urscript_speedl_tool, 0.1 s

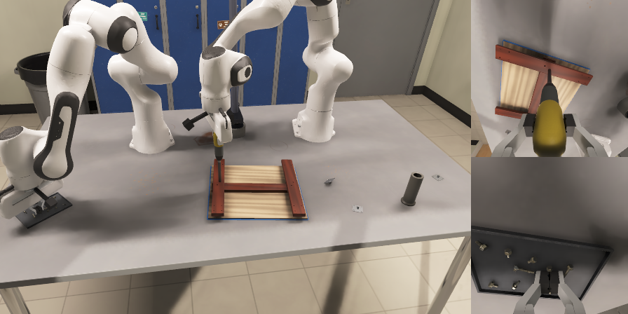R -621 801 891, 0 100 -1, -51 -1 -86, 2. L -44 601 1029, 4 100 1, -33 0 94, 34. Camera 1576, 1 55 84, 100 -2 0

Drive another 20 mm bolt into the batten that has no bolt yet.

speedl(in_tool([0.000, 0.000, 0.000, 0.00, 0.00, 0.00]), a=5) # right
rq_move(255) # right
speedl(in_tool([0.000, 0.000, 0.000, 0.00, 0.00, 0.00]), a=5) # left
rq_move(255) # left
